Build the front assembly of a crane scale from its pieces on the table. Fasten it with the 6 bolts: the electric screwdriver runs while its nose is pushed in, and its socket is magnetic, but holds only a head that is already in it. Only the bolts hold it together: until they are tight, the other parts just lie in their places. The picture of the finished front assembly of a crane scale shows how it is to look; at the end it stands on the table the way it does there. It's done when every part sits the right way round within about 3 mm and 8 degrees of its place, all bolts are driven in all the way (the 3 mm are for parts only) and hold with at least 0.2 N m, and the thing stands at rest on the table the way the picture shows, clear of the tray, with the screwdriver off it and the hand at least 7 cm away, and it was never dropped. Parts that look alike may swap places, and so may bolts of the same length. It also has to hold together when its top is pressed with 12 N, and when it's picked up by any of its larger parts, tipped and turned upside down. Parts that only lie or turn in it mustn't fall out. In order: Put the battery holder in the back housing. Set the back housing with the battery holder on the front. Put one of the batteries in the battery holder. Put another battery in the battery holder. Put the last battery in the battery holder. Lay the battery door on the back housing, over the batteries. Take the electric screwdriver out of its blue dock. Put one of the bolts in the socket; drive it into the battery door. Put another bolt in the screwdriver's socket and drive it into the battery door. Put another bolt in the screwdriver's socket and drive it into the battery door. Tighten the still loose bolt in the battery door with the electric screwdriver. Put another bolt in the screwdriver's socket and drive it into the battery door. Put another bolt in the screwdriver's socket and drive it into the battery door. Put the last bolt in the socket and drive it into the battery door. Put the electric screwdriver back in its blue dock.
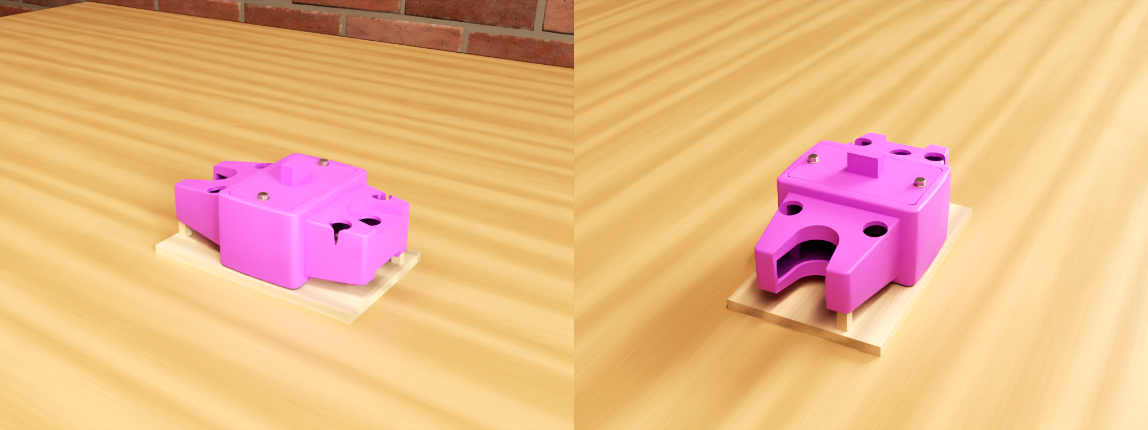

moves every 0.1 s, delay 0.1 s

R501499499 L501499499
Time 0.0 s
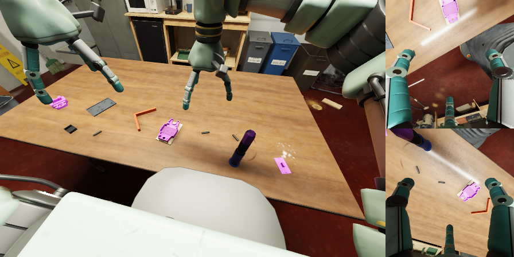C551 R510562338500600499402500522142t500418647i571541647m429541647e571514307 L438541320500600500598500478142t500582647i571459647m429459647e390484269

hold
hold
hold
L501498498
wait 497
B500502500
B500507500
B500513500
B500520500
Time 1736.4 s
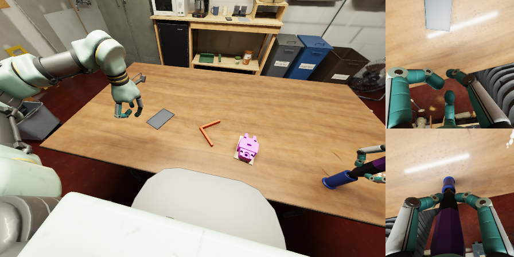C551 R644601292502600503555502417026t500478646i518509646m482510646e646545219 L441592346500600500600500500009t500500646i516490609m484490609e382542309

R498503499t499531481
R498503498t499531481
R499503499t499531481
R499503499t499531481
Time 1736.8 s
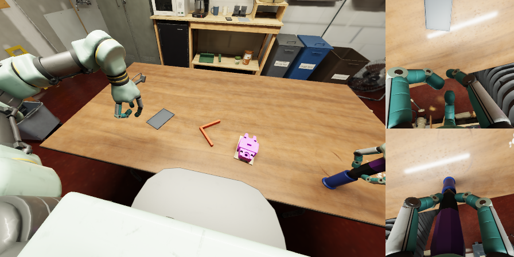C551 R644603292502600503555502417026t500478646i518509646m482510646e646545218 L441592346500600500600500500009t500500646i516490609m484490609e382542309

R500503499t499531481
R500503499t499531481
R500502499t499531481
R499497499t499531481
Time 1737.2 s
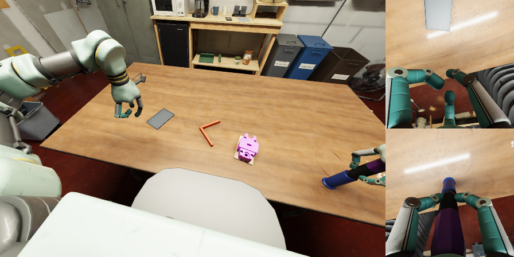C551 R644605292502600504555502417026t500478646i518509646m482510646e646546218 L441592346500600500600500500009t500500646i516490609m484490609e382542309

Rt499531481
Rt499531481
Rt499531481
Rt499531482
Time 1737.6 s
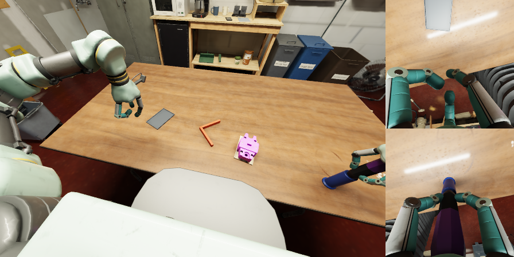C551 R644605292502600503555502417026t500478646i518509646m482510646e646546219 L441592346500600500600500500009t500500646i516490609m484490609e382542310

Rt499531481
Rt499531481
Rt499531481
Rt499529482i477482483m528478478
R499498499t499515493i489490493m514489492
Rt500499500i500500501m500500501
Rt500498500i501501500m499500500
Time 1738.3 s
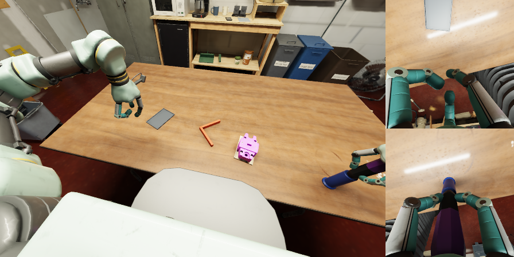C551 R644605292502600504555502417027t500477646i518509646m482510646e646546218 L441592346500600500600500500009t500500646i516490609m484490609e382542309

Rt500498500i502501500m497501500
Rt500497499i503501499m497501499
Rt500492500i509505500m491505500
Rt500489500i511507500m489506500
Rt500492501m491505501
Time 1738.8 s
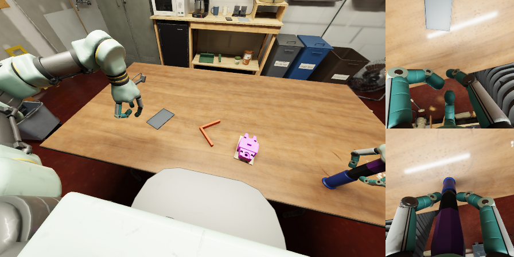C551 R644605292502600504555502417036t500472646i522512646m477513646e646546219 L441592346500600500600500500009t500500646i516490609m484490609e382542310

hold
hold
R500496499m500501500
R500491499
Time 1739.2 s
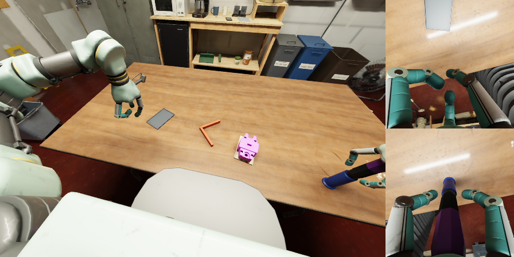C551 R641607291502600503554502416055t500464647i531517646m469517647e641547217 L440594349500600500600500498009t500500646i516490609m484490609e379543314

R500482499
R498473499
R498463499
R499454499
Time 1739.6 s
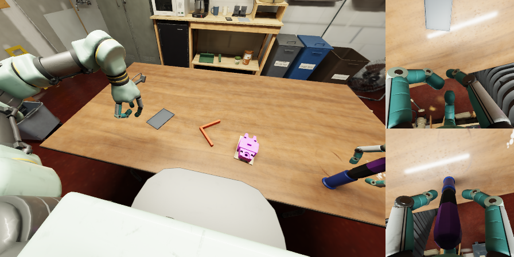C551 R644600292502600504555502417056t500464647i531518646m469518647e646545218 L441592346500600500600500500009t500500646i516490609m484490609e382542310

R500448499
R498446500
R498452500
R499461499
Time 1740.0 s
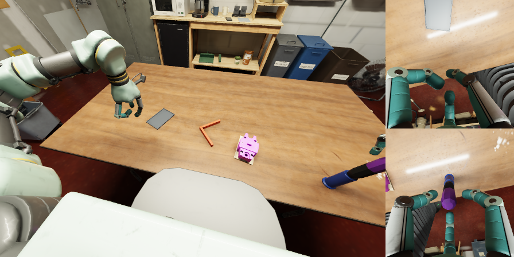C551 R641584291502600504554502416056t500464647i531518646m469518647e641542219 L440594349500600500600500498009t500500646i516490609m484490609e379543314

R500474499
hold
R500495499
hold
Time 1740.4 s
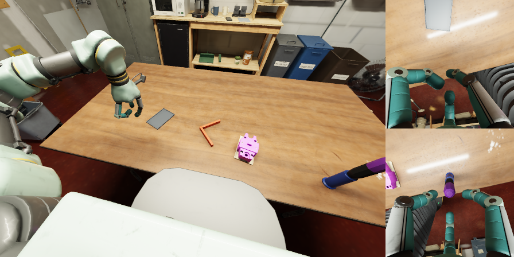C551 R641573291502600504554502416056t500464647i531518646m469518647e641538222 L440594349500600500600500498009t500500646i516490609m484490609e379543314

hold
R499499499
hold
hold
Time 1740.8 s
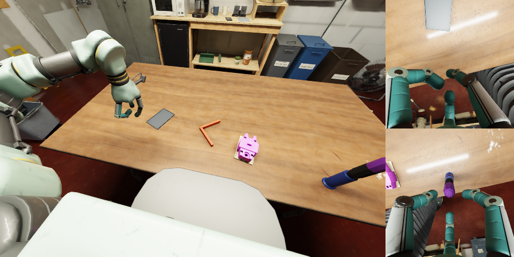C551 R641573291502600504554502416056t500464647i531518646m469518647e641538222 L440594349500600500600500498009t500500646i516490609m484490609e379543314

hold
hold
hold
hold
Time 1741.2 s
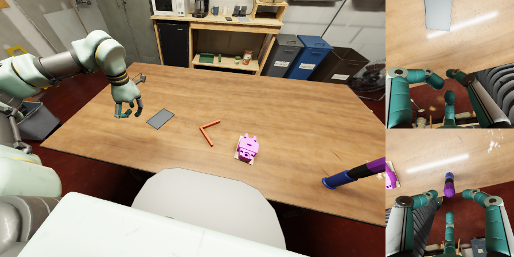C551 R641573291502600504554502416056t500464647i531518646m469518647e641538222 L440594349500600500600500498009t500500646i516490609m484490609e379543314

done
